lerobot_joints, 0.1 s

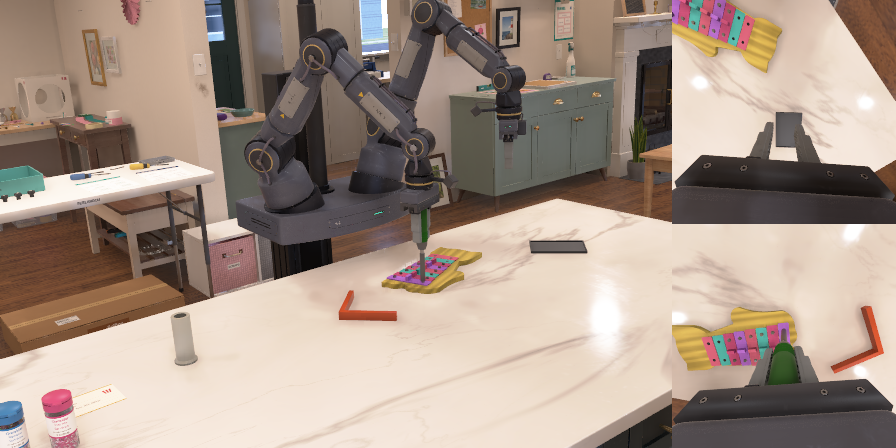R joints -31 49 -10 95 -15 45 14, 460 -25 900, -1 0 -100, 35 -94 0, 29. L joints -4 13 -21 106 -17 57 34, 402 340 1009, 1 0 -100, -65 76 -1, 30. Torso joints 540. Base. Camera 1759 -1112 1434, -80 52 -28, 56 83 -7
{"right_j1.pos": -30.9, "right_j2.pos": 49.2, "right_j3.pos": -10.1, "right_j4.pos": 95.2, "right_j5.pos": -14.8, "right_j6.pos": 45.5, "right_j7.pos": 14.3, "right_grip.pos": 26, "left_j1.pos": -4.4, "left_j2.pos": 13.4, "left_j3.pos": -20.8, "left_j4.pos": 105.9, "left_j5.pos": -17.4, "left_j6.pos": 56.9, "left_j7.pos": 33.9, "left_grip.pos": 27, "t1.pos": 539.7, "forward.pos": 0.0, "left.pos": 0.0, "turn_left.pos": 0.0}

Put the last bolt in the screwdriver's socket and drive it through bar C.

{"right_j1.pos": -30.6, "right_j2.pos": 49.5, "right_j3.pos": -10.0, "right_j4.pos": 95.7, "right_j5.pos": -14.8, "right_j6.pos": 44.2, "right_j7.pos": 14.3, "right_grip.pos": 0, "left_j1.pos": -4.4, "left_j2.pos": 13.4, "left_j3.pos": -20.8, "left_j4.pos": 105.8, "left_j5.pos": -17.4, "left_j6.pos": 56.9, "left_j7.pos": 33.9, "left_grip.pos": 27, "t1.pos": 539.5, "forward.pos": 0.0, "left.pos": -0.1, "turn_left.pos": 0.0}
